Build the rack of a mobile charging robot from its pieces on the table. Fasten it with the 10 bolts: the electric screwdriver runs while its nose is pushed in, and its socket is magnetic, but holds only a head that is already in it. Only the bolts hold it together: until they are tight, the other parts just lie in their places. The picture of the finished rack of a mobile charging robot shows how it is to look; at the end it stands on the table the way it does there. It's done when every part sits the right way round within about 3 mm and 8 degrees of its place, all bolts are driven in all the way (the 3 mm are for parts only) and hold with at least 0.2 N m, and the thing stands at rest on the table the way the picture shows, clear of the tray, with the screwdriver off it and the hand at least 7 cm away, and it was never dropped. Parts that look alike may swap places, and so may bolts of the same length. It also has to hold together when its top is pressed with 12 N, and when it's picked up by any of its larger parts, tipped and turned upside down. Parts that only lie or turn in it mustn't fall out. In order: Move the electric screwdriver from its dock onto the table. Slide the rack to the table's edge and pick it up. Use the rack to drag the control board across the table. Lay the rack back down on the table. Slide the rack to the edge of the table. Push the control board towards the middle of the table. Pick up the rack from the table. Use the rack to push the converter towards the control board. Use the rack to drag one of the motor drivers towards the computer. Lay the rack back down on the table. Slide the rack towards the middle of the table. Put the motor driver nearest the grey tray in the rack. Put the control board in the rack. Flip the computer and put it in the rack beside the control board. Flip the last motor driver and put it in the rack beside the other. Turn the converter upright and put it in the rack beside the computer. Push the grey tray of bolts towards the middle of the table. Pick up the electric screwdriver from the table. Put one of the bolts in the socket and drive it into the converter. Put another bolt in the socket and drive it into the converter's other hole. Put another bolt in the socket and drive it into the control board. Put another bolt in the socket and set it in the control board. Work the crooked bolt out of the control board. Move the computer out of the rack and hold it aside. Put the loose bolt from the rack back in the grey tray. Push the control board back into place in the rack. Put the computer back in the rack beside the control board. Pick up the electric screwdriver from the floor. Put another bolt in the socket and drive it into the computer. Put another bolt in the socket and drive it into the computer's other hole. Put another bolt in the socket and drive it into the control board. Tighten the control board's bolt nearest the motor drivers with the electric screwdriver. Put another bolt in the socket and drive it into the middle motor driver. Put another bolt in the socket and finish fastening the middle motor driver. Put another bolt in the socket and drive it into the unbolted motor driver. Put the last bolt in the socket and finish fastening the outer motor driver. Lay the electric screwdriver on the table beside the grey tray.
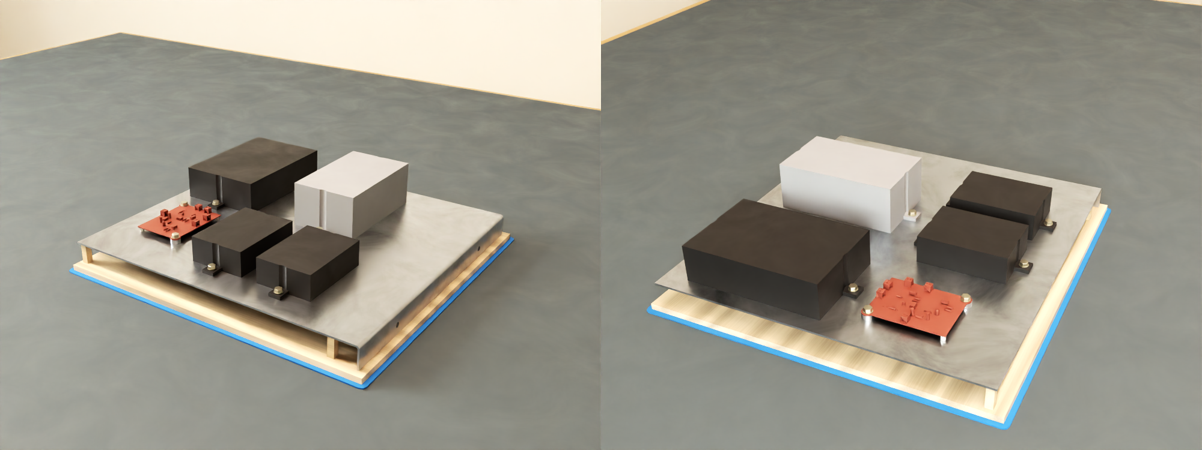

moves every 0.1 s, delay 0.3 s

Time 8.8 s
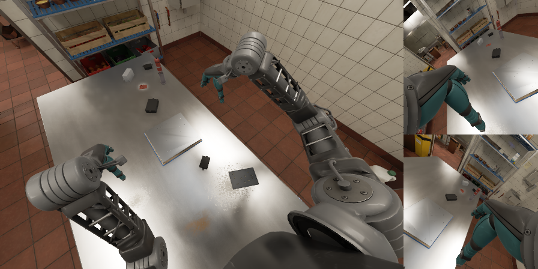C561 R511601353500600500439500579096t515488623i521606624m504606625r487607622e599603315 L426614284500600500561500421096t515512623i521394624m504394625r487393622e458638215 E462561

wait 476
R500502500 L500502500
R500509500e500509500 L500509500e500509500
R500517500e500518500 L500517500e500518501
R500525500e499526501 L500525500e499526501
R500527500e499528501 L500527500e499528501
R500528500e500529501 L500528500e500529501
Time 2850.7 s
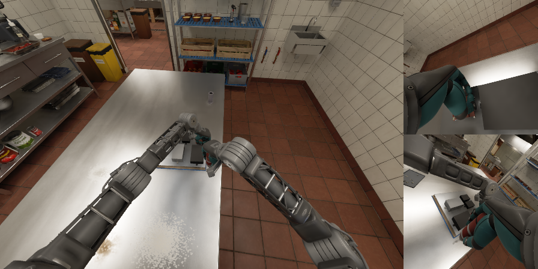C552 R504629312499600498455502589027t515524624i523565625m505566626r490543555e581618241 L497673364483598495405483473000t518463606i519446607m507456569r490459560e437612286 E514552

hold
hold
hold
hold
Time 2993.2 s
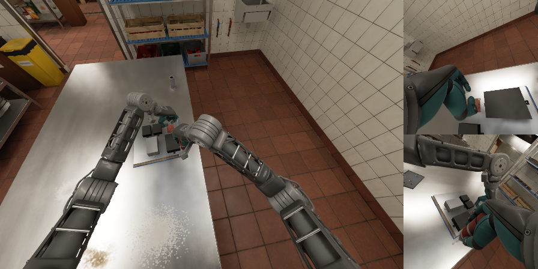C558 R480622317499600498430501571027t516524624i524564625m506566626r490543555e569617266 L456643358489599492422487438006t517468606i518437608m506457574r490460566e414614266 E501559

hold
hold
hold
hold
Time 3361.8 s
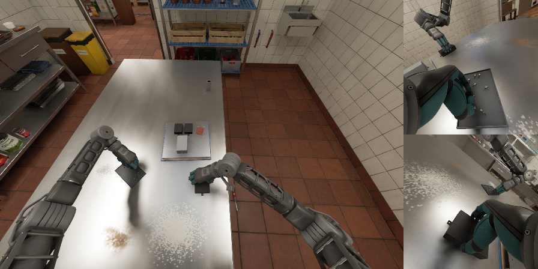C556 R500672289500600500400500498062t515510624i521587626m504587625r488588621e594632238 L403677310493597477406502535005t518467606i518439608m506456574r490460566e388614247 E500557

hold
L500498499
hold
hold
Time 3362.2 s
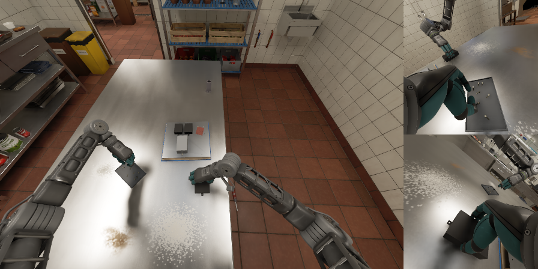C556 R500673289500600500400500498062t515510624i521587626m504587625r488588621e594632238 L402666310493597477406502535005t518467607i518439608m506457574r490460566e383610246 E500557

hold
hold
hold
hold
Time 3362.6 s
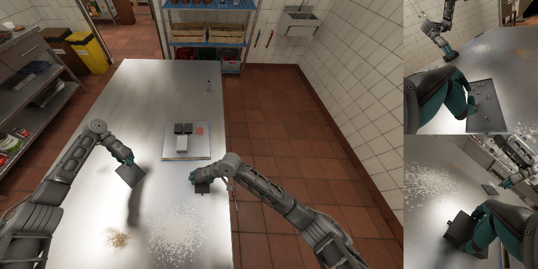C556 R500672289500600500400500498062t515510624i521587626m504587625r488588621e594632238 L402665310494597477406502535005t518467607i518439608m506457574r490460566e383610246 E500557

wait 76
L500497500
Rr499497501 L501488501e495493501
L502477502
Rr500498500 L506467504500498500500e490484501
L512465506501495500500e489482501
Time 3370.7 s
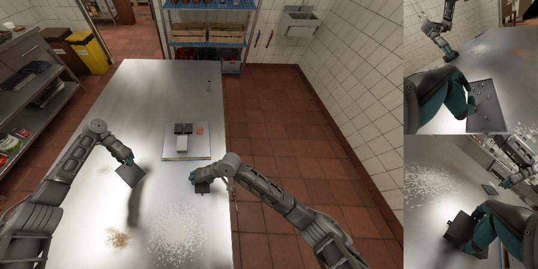C556 R500672289500600500400500498062t515510624i521587626m504587625r488588621e594632238 L403665310494597477406502535005t518467607i518439608m506457574r490460566e383610246 E500557

L518473508502490500500
L522484510503484499500e492494495
L526492511503481499500
L527494513504481499500
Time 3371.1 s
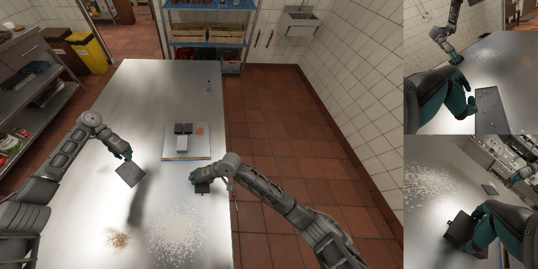C556 R500672289500600500400500498062t515510624i521587626m504587625r487588622e594632238 L406652311494597478405501531005t518467607i518439608m506457574r490460566e379604246 E500557

L529496514504482499500
L529495515504481499500
L529496514504481499500
L529496514504481499500
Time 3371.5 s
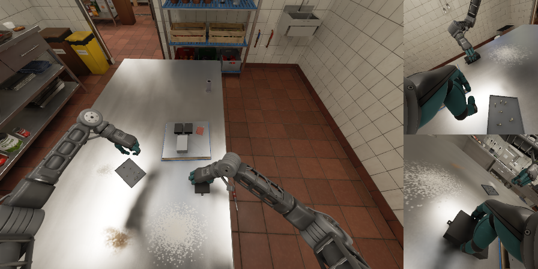C556 R500672289500600500400500498062t515510624i521587626m504587625r487589622e594632238 L417648316500598482400501506005t518467607i518439608m506457574r490460566e377603244 E500557

L529496513504482499500
L530496513504482499500
L529496513504482499500
L526497512504484500500
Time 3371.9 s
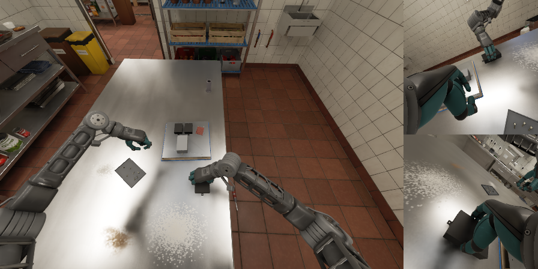C556 R500672289500600500400500498062t515510624i521587626m504587625r487589622e594632238 L429646322505599487402502479005t518467607i518439608m506457574r490460566e377605242 E500557

L519497509503488500500
L512498506502493499500
L505499503501496499500
hold
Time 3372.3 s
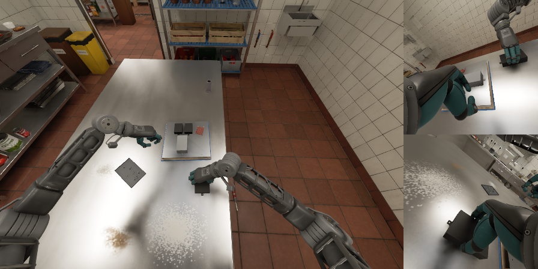C556 R500672289500600500400500498062t515510624i521587626m504587625r487589622e594632238 L441645327507600494410504457005t518467607i518439608m506457574r490460566e378607242 E500557

hold
L500500500
hold
hold
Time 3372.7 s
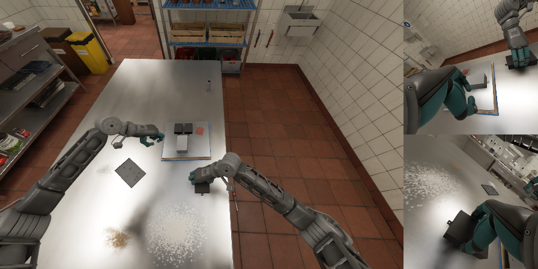C556 R500672289500600500400500498062t515510624i521587626m504587625r487589622e594632238 L443644329509600495412506452005t518467607i518439608m506457574r490460566e378607242 E500557

hold
Li499500501
Lt503493500i499493506m500500499
Lt509479498i501478514m500500498r500501498
Lt513465492i504467514m500503495r500501496
Lt512467490i510464507m499503492r500501495
Rt499518498 Lt506475489i507475500m499502493r500501496
Lt503488494i507487497m500501495r500501496
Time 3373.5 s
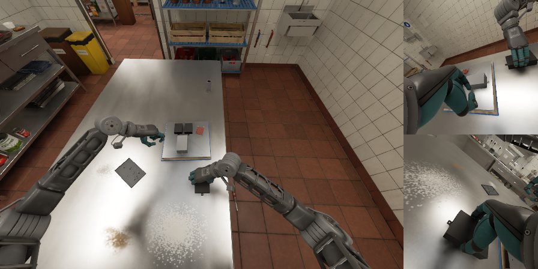C556 R500672289500600500400500498062t515510624i521587626m504587625r487589622e594632238 L443644328509600495412506452000t524454606i518423620m506457572r490461565e378607242 E500557

Lt501493496i503495498
hold
Lt500498499
hold
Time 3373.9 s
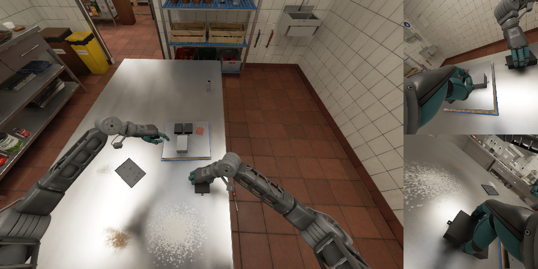C556 R500672289500600500400500498062t515510624i521587626m504587625r487589622e594632238 L443644328509600495412506452000t532425596i527392622m505460564r490462559e378607242 E500557

hold
Rt500518498
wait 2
L502500501500499500500
L507502503501495500500
L515504506502490500500
L523507509503486500500
L528508511504483500500
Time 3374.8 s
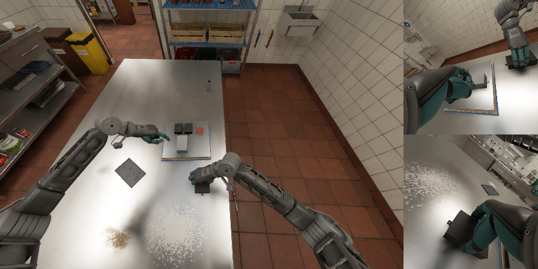C556 R500672289500600500400500498062t515510624i521587626m504587625r487589622e594632238 L443644329509600495412505452000t533422594i528391621m506460564r490462558e378607242 E500557

L529509512504482499500
L528509512504481499500
L528510512504481499500
L529509512504481500500
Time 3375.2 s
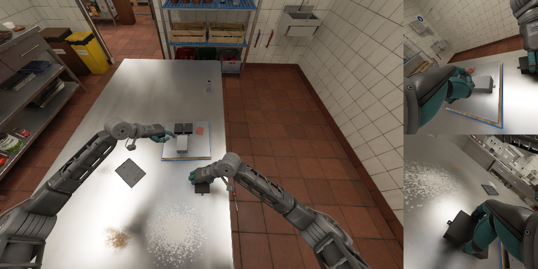C556 R500672289500600500400500498062t515510624i521587626m504587625r487589622e594632238 L451647332509600500423507437000t533422594i528391621m506460564r490462558e381610243 E500557

L529509512504481500500
L529509512504481500500
L528510511504481499500
L526511510504482500500
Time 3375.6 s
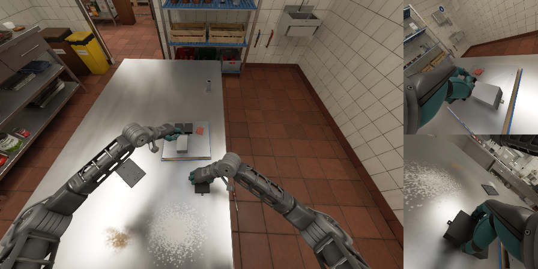C556 R500672289500600500400500498062t515510624i521587626m504587625r487589622e594632238 L463651337509599508442512419000t533422594i528391621m506460564r490462558e387615245 E500557

L523512510504482500500
L519515509503485500500
L514519507502492500500
L510521506
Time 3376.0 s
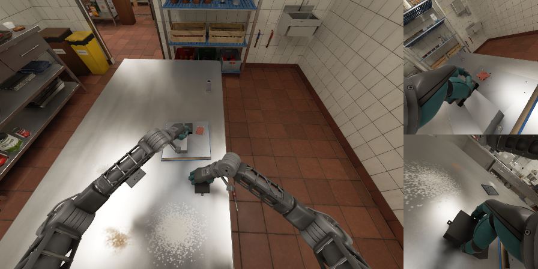C556 R500672289500600500400500498062t515510624i521587626m504587625r487589622e594632238 L474655342507599515466516408000t533422594i528391621m506460564r490462558e399623248 E500557

L505521505
L503518504
hold
hold
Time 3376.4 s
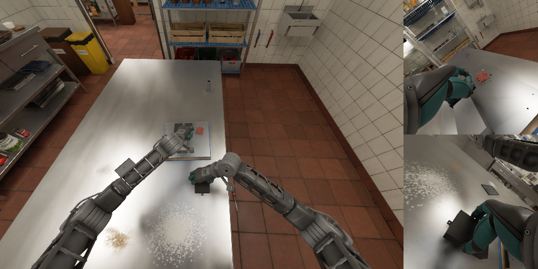C556 R500672289500600500400500498062t515510624i521587626m504587625r487589622e594632238 L481662345505598518478519404000t533422594i528391621m506460564r490462558e409628249 E500557

L499500500
hold
hold
hold
